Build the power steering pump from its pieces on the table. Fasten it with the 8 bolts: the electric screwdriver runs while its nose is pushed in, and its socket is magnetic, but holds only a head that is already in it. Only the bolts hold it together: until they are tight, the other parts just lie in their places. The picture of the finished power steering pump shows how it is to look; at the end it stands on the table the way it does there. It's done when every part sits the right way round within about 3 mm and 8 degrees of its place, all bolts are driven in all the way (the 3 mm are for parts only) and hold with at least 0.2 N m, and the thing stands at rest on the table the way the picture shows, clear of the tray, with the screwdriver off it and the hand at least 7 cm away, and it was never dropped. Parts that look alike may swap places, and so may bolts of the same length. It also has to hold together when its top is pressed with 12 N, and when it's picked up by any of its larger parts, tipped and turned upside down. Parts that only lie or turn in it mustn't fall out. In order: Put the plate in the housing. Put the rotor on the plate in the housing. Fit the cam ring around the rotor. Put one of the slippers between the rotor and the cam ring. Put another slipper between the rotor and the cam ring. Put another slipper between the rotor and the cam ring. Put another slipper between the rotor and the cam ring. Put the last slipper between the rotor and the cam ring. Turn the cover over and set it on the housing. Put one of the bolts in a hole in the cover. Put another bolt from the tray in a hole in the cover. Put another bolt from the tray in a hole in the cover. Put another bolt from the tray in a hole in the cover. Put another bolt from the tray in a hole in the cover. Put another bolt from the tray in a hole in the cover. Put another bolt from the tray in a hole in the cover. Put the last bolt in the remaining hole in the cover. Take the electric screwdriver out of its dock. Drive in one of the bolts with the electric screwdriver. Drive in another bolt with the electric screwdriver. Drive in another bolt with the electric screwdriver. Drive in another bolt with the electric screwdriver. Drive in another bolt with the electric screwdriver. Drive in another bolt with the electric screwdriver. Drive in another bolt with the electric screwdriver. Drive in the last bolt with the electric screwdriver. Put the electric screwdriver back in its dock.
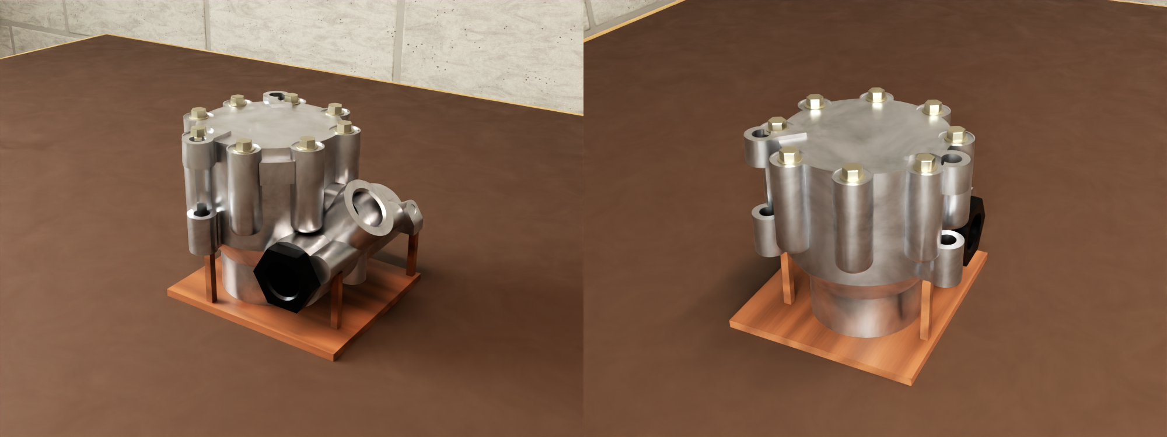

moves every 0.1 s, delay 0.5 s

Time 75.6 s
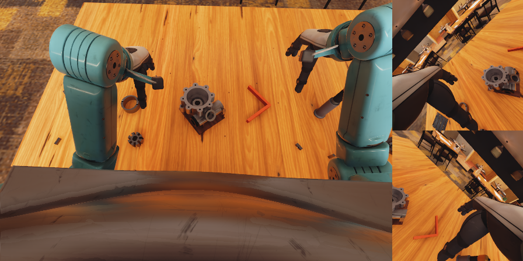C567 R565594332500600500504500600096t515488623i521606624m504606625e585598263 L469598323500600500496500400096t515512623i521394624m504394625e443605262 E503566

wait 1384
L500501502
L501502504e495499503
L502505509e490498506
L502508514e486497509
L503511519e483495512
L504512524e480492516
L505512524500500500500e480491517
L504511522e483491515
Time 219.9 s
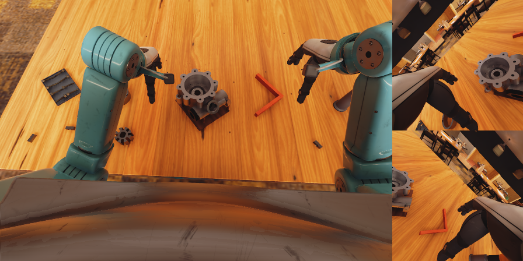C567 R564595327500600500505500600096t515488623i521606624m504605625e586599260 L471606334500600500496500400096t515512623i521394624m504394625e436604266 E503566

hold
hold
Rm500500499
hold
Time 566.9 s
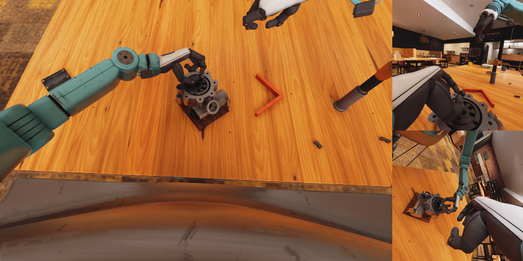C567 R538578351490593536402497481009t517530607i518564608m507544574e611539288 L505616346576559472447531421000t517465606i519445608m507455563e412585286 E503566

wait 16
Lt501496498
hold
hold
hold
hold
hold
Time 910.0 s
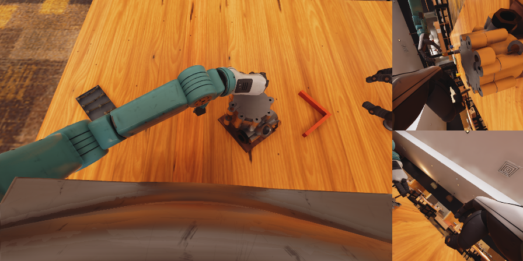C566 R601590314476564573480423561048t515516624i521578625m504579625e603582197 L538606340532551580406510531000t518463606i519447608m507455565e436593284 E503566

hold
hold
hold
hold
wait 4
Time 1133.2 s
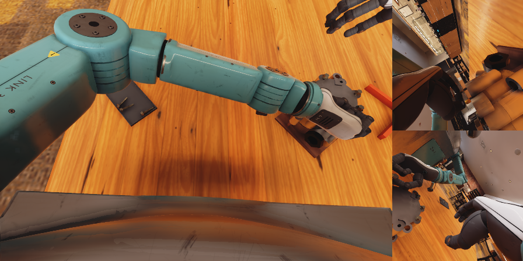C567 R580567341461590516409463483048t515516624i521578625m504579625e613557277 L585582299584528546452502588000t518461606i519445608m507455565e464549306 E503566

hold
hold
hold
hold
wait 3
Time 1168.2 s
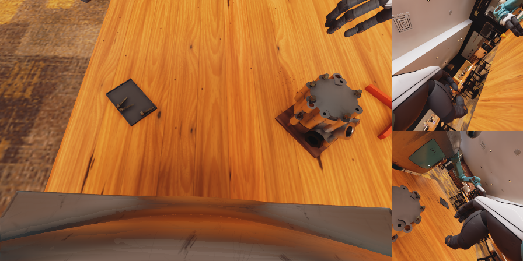C567 R580567341460590516409463483048t515516624i521578625m504579625e613557277 L473544362529580553442558443008t517470606i518436608m507457574e388547289 E503566

L471499488496489503500
L481499492497493502500e494495490
L490499495
hold
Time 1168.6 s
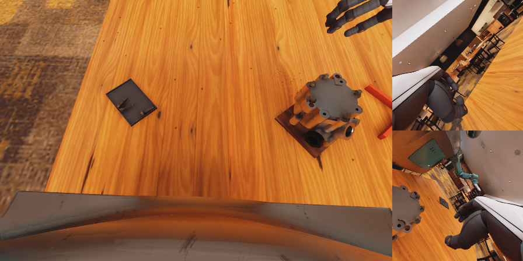C567 R580567341460590517409463482048t515516624i521578625m504579625e613557277 L442547357512587547464548420008t517470606i518436608m507457574e375544272 E503566

L499499500500499500500
hold
hold
hold
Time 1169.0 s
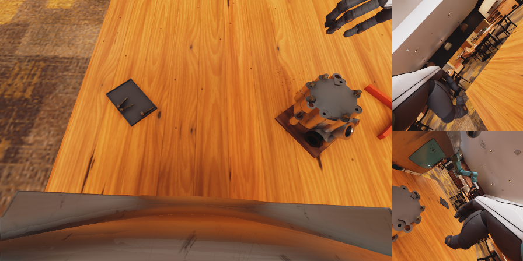C567 R580567341460590516409463483048t515516624i521578625m504579625e613557277 L428547352502590543476542413008t517470606i518436608m507457574e370541265 E503566

hold
hold
hold
hold
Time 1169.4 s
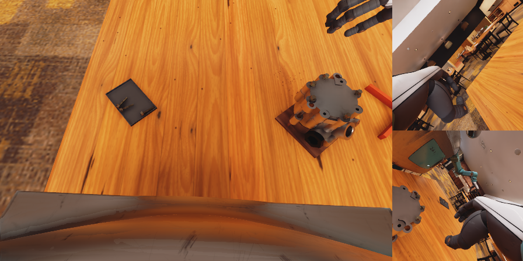C567 R580567341461590516409463482048t515516624i521578625m504579625e613557277 L427546351501590543477542412008t517470606i518436608m507457574e370540264 E503566

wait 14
R500499500 L500499500
R500493499e497494501 L500493499
R500485499e492488502 L500485499e504496501
R500477499e489480502 L500476498501500500500e506492501
R499473499e488473502 L500473499e507486501
R500470500e488467501 L500470500e507479500
R500470500e487465501 L500471500e507479500
R500473501e487466501 L501474501e508481499
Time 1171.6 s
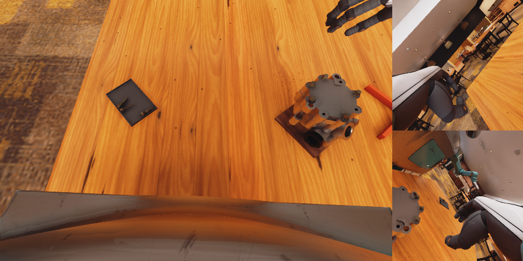C567 R579570339461590516409463483048t515516624i521578625m504579625e612562275 L426550349501590543477542412008t517470606i518436608m507457574e369545263 E503566

R500478501e487470500 L500479501e508485499
R500486501e488478500 L500486501e508491499
R500495500 L500494501499500500500
Re494497501
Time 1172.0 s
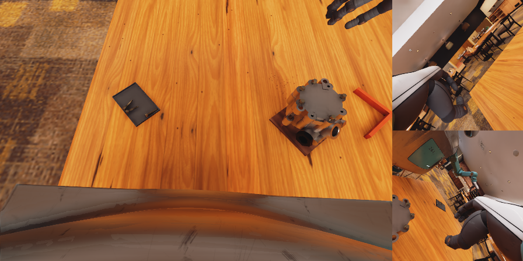C567 R579568342460590516409463482048t515516624i521578625m504579625e608561280 L426547352501590544477543412008t517470606i518436608m507457574e372549266 E503566

Le503503501
hold
hold
hold
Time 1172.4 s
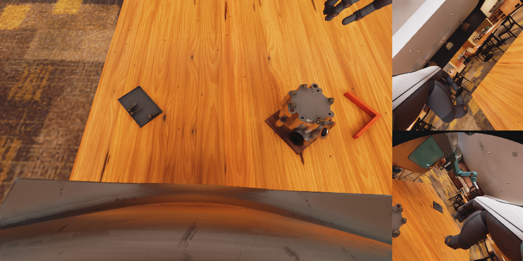C567 R580567348460590516409463481048t515516624i521578625m504579625e605558286 L427547357501590543478542412008t517470606i518436608m507457574e376551270 E503566

hold
L500500500
hold
hold
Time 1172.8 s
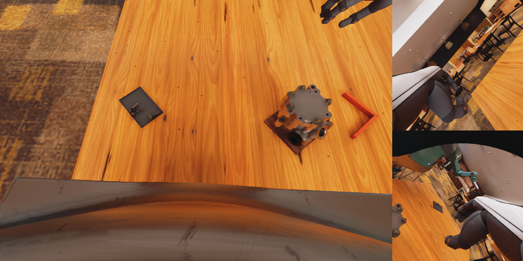C567 R580570349460590516409463482048t515516624i521578625m504579625e604560287 L427550357501591543478542412008t517470606i518436608m507457574e377553271 E503566

B500496500
B499487500
B498477500
B498466500
B498457500
B497449500
B496443500
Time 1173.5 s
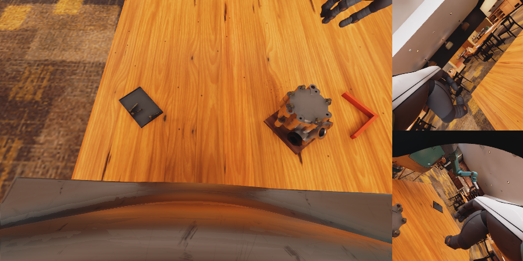C567 R580570349460590516409463482048t515516624i521578625m504579625e604560287 L427550358501590543478542412008t517470606i518436608m507457574e377553271 E503566

B496438500
B496435500
B496433500
B495433500
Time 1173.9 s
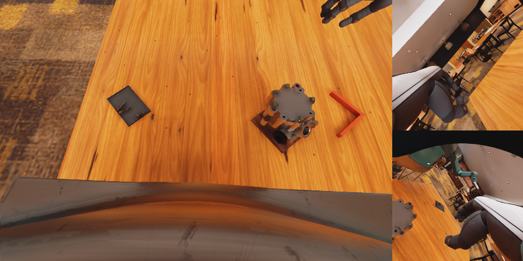C567 R581571347461590517409463483048t515516624i521578625m504579625e604561285 L428551357502590543477542412008t517470606i518436608m507457574e377554271 E503566

B495435500
B496439500
B497444500
B497450500
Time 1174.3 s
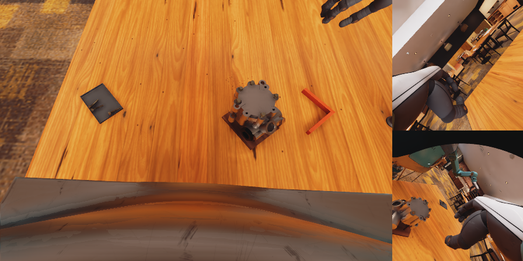C567 R584569346461590516409463482048t515516624i521578625m504579625e608559284 L431549356501590543477542412008t517470606i518436608m507457574e381553269 E503566

B497458500
B498467500
B499477500
B499487500
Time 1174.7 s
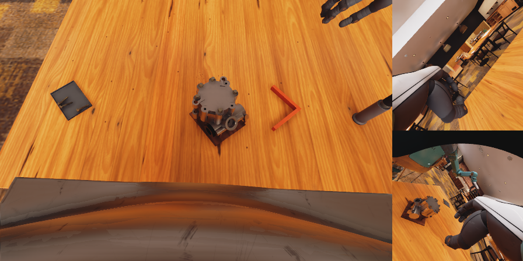C567 R584572349461590517409463483048t515516624i521578625m504579625e607562287 L432552360501590543477542412008t517470606i518436608m507457574e380555274 E503566

hold
hold
hold
hold
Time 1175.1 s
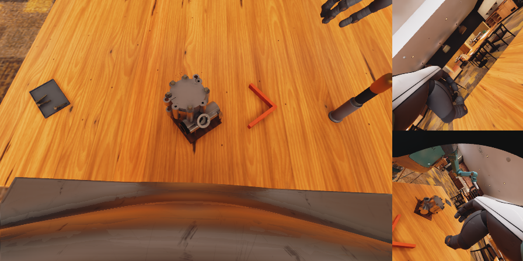C567 R582572350460590516409463482048t515516624i521578625m504579625e605562288 L429552359501590543478542412008t517470606i518436608m507457574e378556273 E503566

hold
hold
hold
hold
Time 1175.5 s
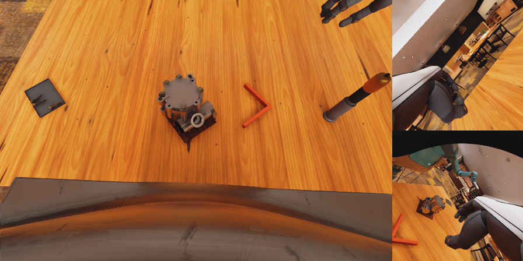C566 R584572353460590516409463482048t515516624i521578625m504579625e608562291 L431552362501590543478542412008t517470606i518436608m507457574e381556276 E503566

hold
hold
hold
hold
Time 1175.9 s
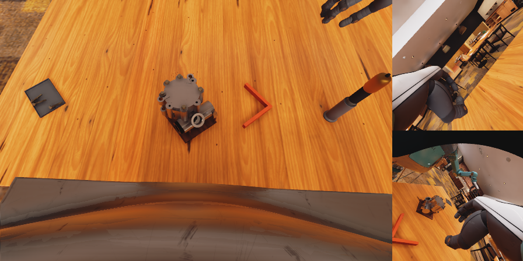C566 R584572353460590516409463482048t515516624i521578625m504579625e608562291 L431552362501590543478542412008t517470606i518436608m507457574e381556276 E503566

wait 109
L500501500
L497504499499499500500
L493508498499497500500
L488515496498495499500
L483522494497494499500t500498500i500502500
L476529491495491499500i500502499
L470534490494489498500t501495498i501505498m500500498
L467536489494488498500t501493497i501506497m500500497
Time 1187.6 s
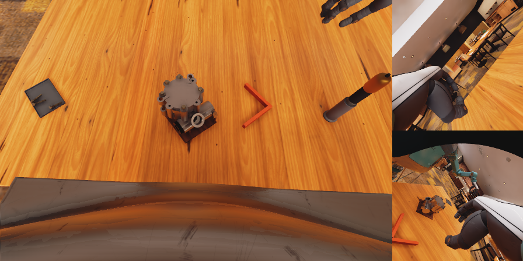C566 R584572353460590516409463482048t515516624i521578625m504579625e608562291 L431553361501591542478541411008t517470606i518436608m507457574e381556275 E503566

L465536488494488498500t501495498i501505498m500500497
L464536487494488497500t499503502i499497502m500500502
L464536486494488497500m500500502
L465537487494488497500i499496502
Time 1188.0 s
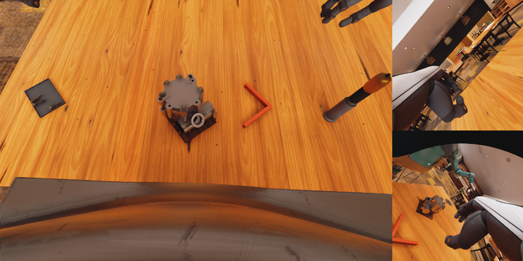C566 R584572353460590516409463482048t515516624i521578625m504579625e608562291 L422563358498593537489537408006t518468606i518438607m507457574e377555268 E503566

L466537488494488497500m499500502
L467539489494487496500
L468540489495487496500m500500501
L471543490495488496500
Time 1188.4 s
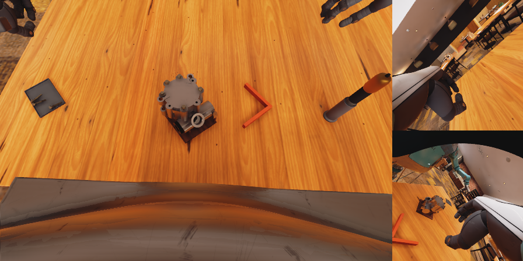C566 R584572353460590516409463482048t515516624i521578625m504579625e608562291 L408579353496596528507529404001t518465605i518441607m507457572e372549256 E503566

L473545491495488496500
L476547492495488496500
L479548492496487496500
L482549493496487495500e506536500
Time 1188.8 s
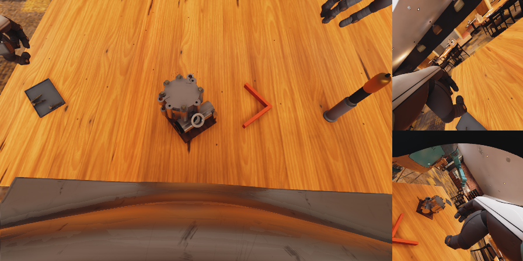C566 R584572353460590516409463482048t515516624i521578625m504579625e608562291 L393595348497598520525520405005t517468607i518438608m506457574e369537251 E503566

L485550495496488495500
L488547497497490496500
L491543497497491497500
L494534497498493497500
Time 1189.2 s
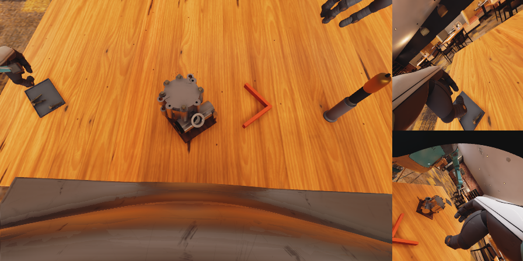C566 R584572353460590516409463482048t515516624i521578625m504579625e608562291 L383614344501599513542511410006t517468607i518438608m507457574e370543250 E503566

L496526498499495498500
L498517499
L499510500500499500500
L499504500
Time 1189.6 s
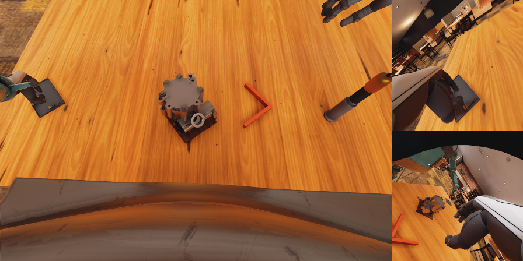C566 R584572353460590516409463482048t515516624i521578625m504579625e608562290 L377634341506600508557503418006t517468607i518438608m507457574e373559250 E503566

hold
hold
hold
hold
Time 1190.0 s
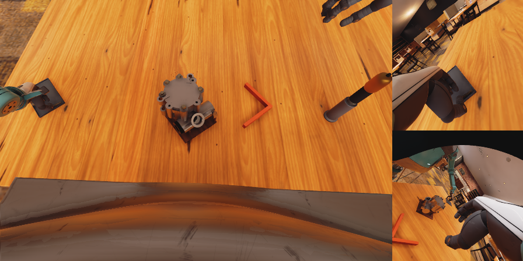C566 R584572353460590516409463482048t515516624i521578625m504579625e608562290 L375644340508599506562500421006t517468607i518438608m507457574e377568251 E503566

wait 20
L500501500
L500503500
L500506500
L500508500
L499509500500501500500i500501500
L497506502500505500500
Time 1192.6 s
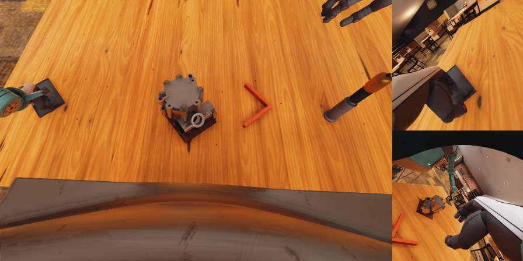C566 R584572353460590516409463482048t515516624i521578625m504579625e608562291 L375645341508599507562500422006t517468607i518438608m507457574e377568251 E503566

L496502503500509500500t500499500
L496500505500513500500
L496500505500515500500
L496501505500515500500t501498499i501503499m500500499
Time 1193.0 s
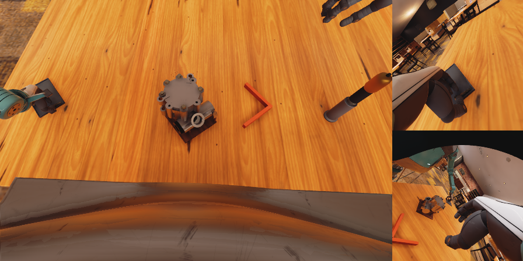C566 R584572353460590516409463482048t515516624i521578625m504579625e608562291 L375647341508599507562500421006t517468607i518438608m507457574e378570251 E503566

L496501504500513500500t501496498i501505498m500500497
L497501503500509500500t501496498m500500497
L498501502500505500500t500501501i500499501m500500501
L499502501500503500500
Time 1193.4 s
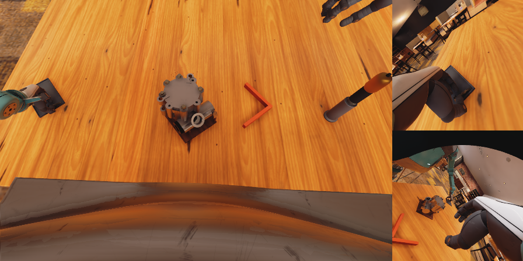C566 R584572353460590516409463482048t515516624i521578625m504579625e608562291 L374648342509599505550500413005t517467607i518439608m507457574e378569253 E503566

L500502500i499497501
hold
hold
hold
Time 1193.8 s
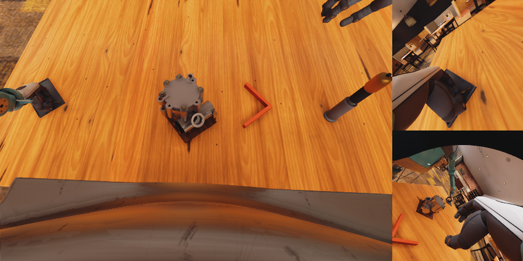C566 R584572353460590516409463482048t515516624i521578625m504579625e608562290 L372649343510599503535500406000t518464605i519443606m507457571e378567255 E503566

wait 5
L500501500t500496500i501504501
Lt500495500
L500502500i501505500
Li500506500
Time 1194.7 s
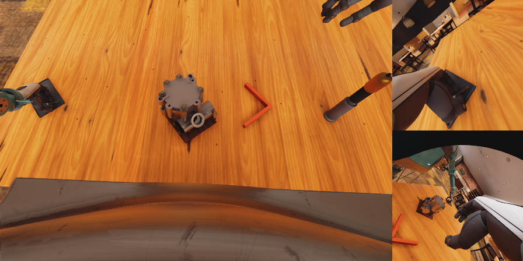C566 R584572353460590516409463482048t515516624i521578625m504579625e608562291 L372649344510599503533500406003t518466607i518440608m507457574e378567256 E503566

Lt500503499i500501499
Lt500501498i500502498m500500499
Lt500499498m500500497
Lt500497499i500502499
Lt500498500m500500497
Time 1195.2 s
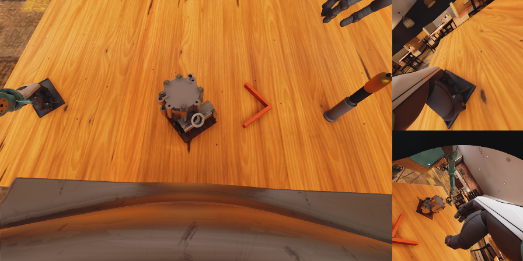C566 R584572353460590516409463482048t515516624i521578625m504579625e608562291 L372650344510599503533500406000t518462607i519444608m507457574e378567256 E503566

Lm500500497
Li500502500m500500497
Lt500498499m500500497
Lm500500497
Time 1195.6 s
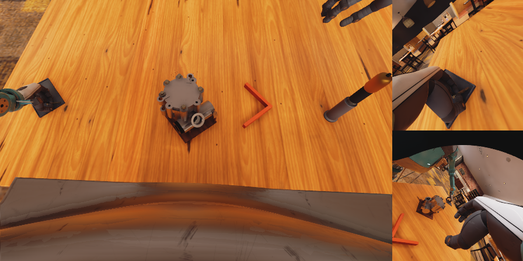C566 R584572353460590516409463482048t515516624i521578625m504579625e608562290 L372650343510599503533500406000t518463605i519445607m507457572e378567256 E503566

Li500503499
Lt500497499m500499498
hold
hold
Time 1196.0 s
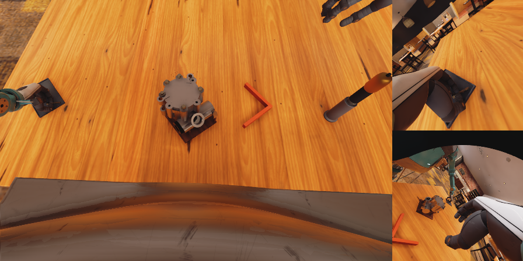C566 R584572353460590516409463482048t515516624i521578625m504579625e608562291 L372650344510599503533500406000t518463606i519446607m507457568e378567256 E503566

hold
hold
hold
hold
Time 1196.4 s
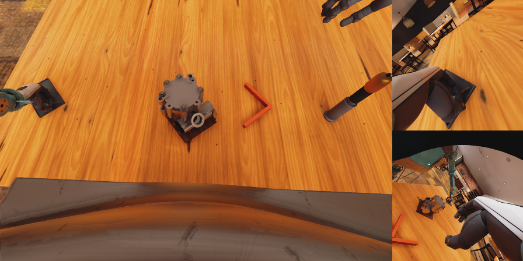C566 R584572353460590516409463482048t515516624i521578625m504579625e608562291 L372650344510599503533500406000t518463606i519446608m507456566e378567256 E503566

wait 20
L500499500
L501496500
L503489501500501501500
L507482501500503503500t501497499
L514475501499505505500
L521470501499507507500
L528467501498509509500
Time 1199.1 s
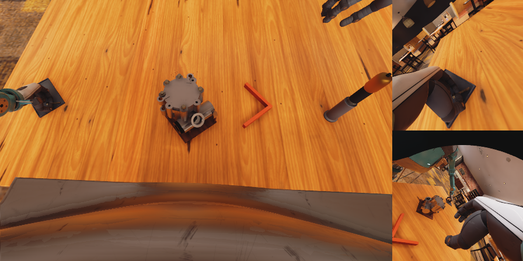C566 R584572353460590516409463482048t515516624i521578625m504579625e608562291 L372650343510599503533499406000t517463606i519446608m507455565e378567256 E503566

L534467501498511510500
L540468502498512511500e498490505
L543470501499512512500
L546473501500512512500
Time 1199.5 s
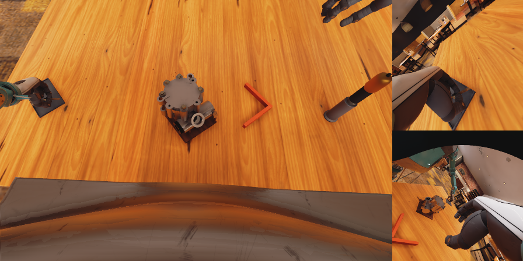C566 R584572353460590516409463482048t515516624i521578625m504579625e608562291 L376641344504600502528501404000t518463606i519446608m507455565e376563254 E503566

L548476501500513512500
L549478501500513512500
L550481501501513512500
L552483501502513512500
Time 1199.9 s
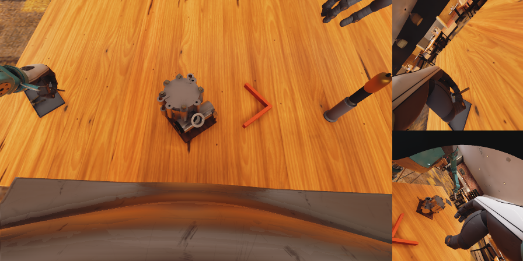C566 R584572353460590516409463482048t515516624i521578625m504579625e608562291 L391628344489599500513502401000t518463606i519446608m507455565e374558255 E503566

L552484502502512512500
L552485501503512511500
L552487500503513511500
L552489500504513512500e530517528
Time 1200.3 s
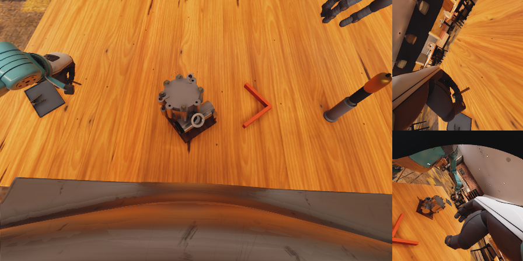C566 R584572353460590516409463482048t515516624i521578625m504579625e608562291 L410618345472596505494503400000t518463606i519446608m507455565e377562260 E503566

L552490500504512512500
L552491500505512511500
L552492500505513510500
L552493500506513510500
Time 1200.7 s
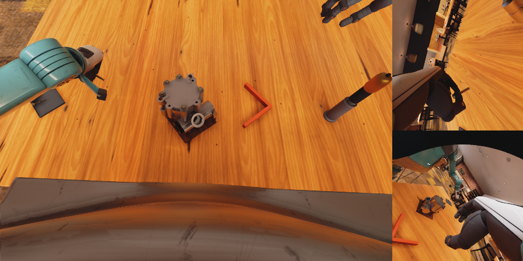C566 R584572353461590516409463482048t515516624i521578625m504579625e608562290 L431611346458589515476505403000t518463606i519446608m507455565e386573270 E503566

L552494500507512510500
L552496499507512510500i501503498e537505519
L552497500507513510500
L550499500508513509500
